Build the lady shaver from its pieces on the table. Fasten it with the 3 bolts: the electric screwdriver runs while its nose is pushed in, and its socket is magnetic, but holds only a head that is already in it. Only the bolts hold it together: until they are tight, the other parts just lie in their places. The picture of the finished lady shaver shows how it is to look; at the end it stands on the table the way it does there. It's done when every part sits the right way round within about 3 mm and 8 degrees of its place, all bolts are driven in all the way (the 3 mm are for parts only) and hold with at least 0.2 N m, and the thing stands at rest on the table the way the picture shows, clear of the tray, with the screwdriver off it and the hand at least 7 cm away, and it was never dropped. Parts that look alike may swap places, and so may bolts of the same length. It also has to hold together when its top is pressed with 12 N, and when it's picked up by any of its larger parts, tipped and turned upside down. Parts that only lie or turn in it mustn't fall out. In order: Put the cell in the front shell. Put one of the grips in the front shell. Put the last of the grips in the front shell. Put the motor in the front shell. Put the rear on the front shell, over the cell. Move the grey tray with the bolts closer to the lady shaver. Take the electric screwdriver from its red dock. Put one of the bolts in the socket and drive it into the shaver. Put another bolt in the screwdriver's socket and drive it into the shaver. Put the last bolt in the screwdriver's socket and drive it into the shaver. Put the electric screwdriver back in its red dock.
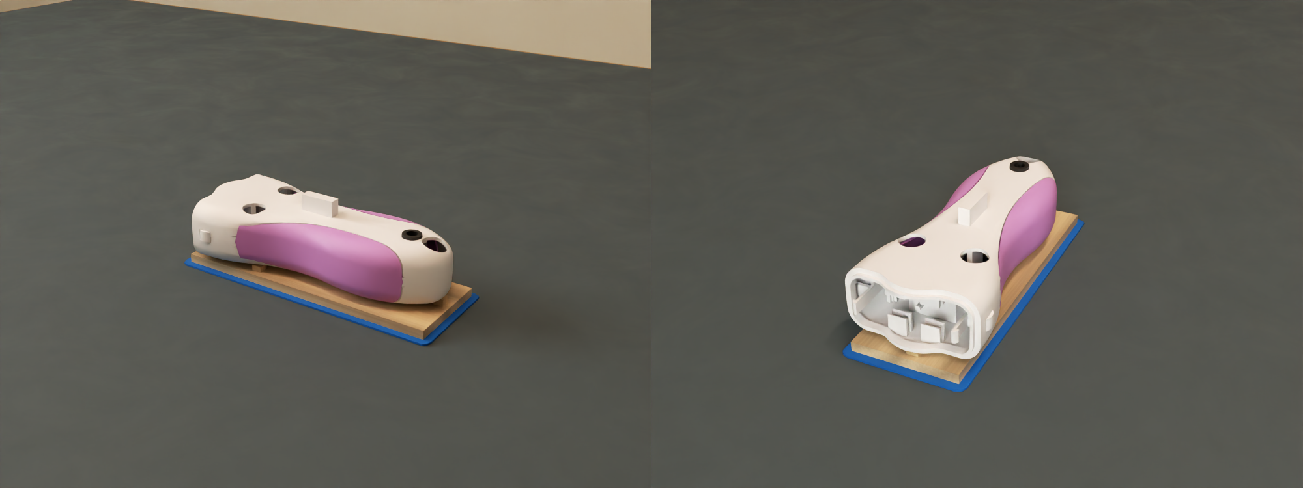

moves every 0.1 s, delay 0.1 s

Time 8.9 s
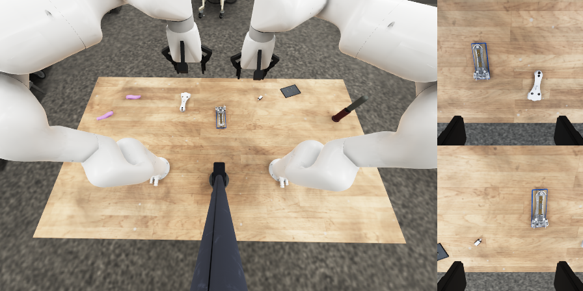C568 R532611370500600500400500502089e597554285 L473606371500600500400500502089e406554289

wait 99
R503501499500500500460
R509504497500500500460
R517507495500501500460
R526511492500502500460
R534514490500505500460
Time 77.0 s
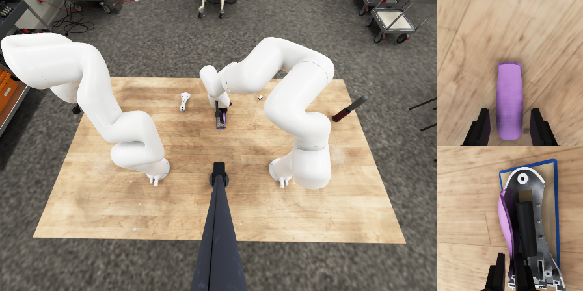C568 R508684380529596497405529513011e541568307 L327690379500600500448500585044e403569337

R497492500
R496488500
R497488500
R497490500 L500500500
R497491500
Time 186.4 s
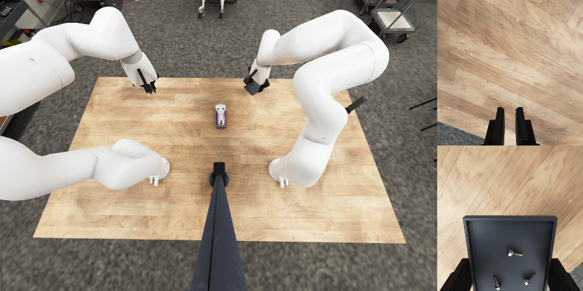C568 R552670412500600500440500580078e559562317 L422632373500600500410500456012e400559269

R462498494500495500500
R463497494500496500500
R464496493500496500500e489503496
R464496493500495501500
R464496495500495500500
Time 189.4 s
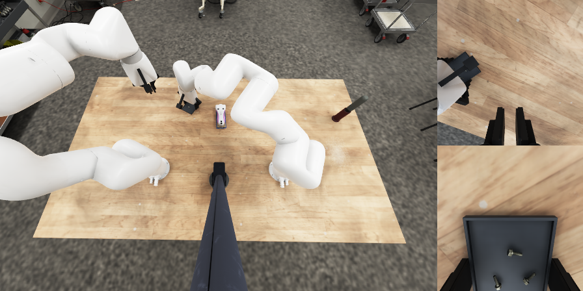C568 R457692396500600500414500550078e524594322 L422632373500600500410500456012e400559269

hold
R500497500
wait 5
R500497500
hold
R500498499
R500500499
R500501499
R500501500
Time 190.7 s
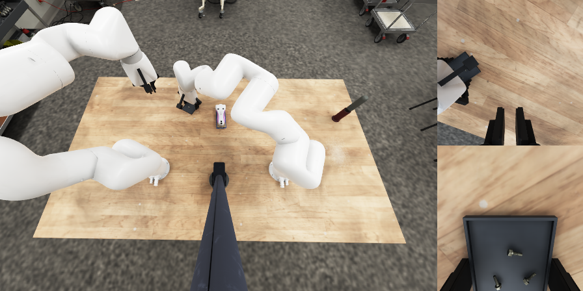C568 R457693396500600500414500550078e524594322 L422632373500600500410500456012e400559269

hold
hold
R500497500
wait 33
R500500500500500500514
hold
hold
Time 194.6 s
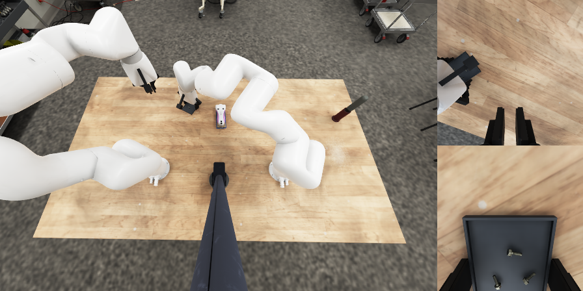C568 R456692396499600501414499550085e524594322 L422632373500600500410500456012e400559269

hold
hold
R501497500
R501490500
R504482500
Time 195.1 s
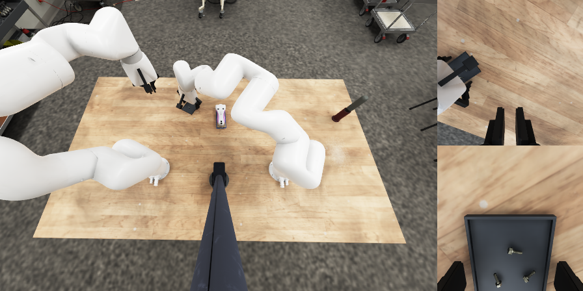C568 R457690396500600500414500550089e525593322 L422632373500600500410500456012e400559269

R510478498500501500461 L500500500500500500503
R521476496500504500500 L502504502
R532475495500507500500 L506510504
R541475497500509500500 L512518507500499501495
R545477497499509499500e522470486 L517524510502498501500
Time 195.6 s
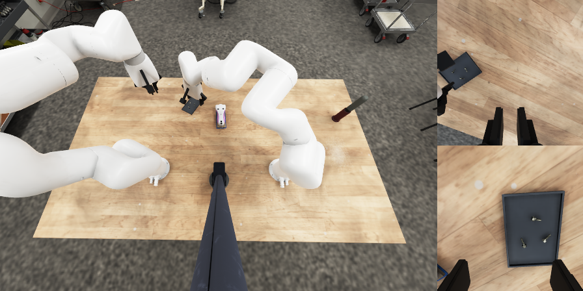C568 R470677394499600501419499558073e533578316 L425636375500600500411500455015e401558272

R547479495499509499500 L524533512503497502500
R548481496499510499500 L528536516504494503500
R549483495499510499500 L532537517505493503500
R546483493500510500500 L531534517506493503500
R546483493500510500500 L530535516506492504500
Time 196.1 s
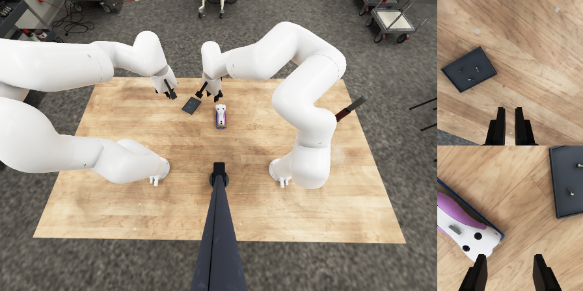C568 R496666391499600500431499572050e550563309 L440655383494600506416498446011e411553287

R549486496499510499500e532483489 L528538516507492503500
R550486496499510499500 L524541515507493503500
R548485496500510499500 L518541513506493503500
R549484496500510499500 L512537512505495501500
R551485494499510499500 L505533509503498500500
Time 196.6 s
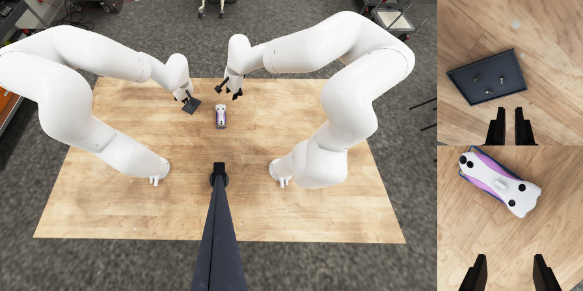C568 R523658389499600500446499584050e572555303 L451676391486598514424499435011e424554307

R552486495499510499500 L501526507502499500500
R549488496500510499500 L499517504
R548489495500510499500 L498509503
R549489495500510500500e541504485
R550489493499510500500 L500500500
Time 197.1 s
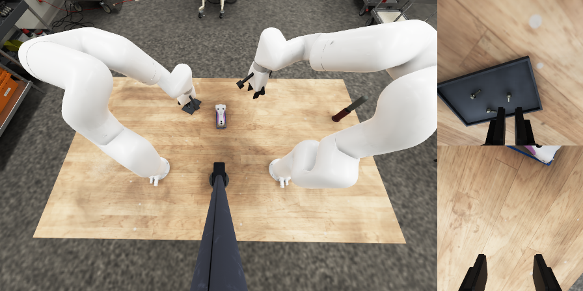C568 R551652385499600500463499593050e597554296 L451684393486598515425499434011e428556314

R554488492499510499500
R551488491500510499500
R549489493500510499500
R550490495499510499500e517508480
R551490497499510499500
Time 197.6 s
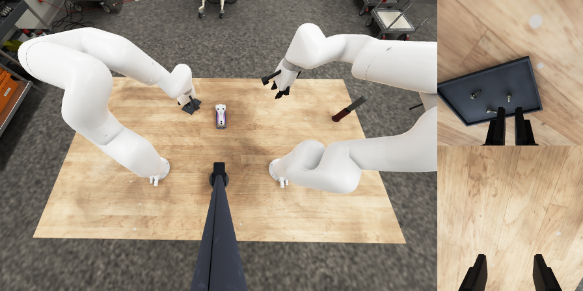C568 R579646381499600500482500598050e612559282 L451684393486598516425500434011e428556314

R554489498500511499500
R552489497500510500500
R551490497499510500500
R550490498499511499500e502503491
R548491496500510499500
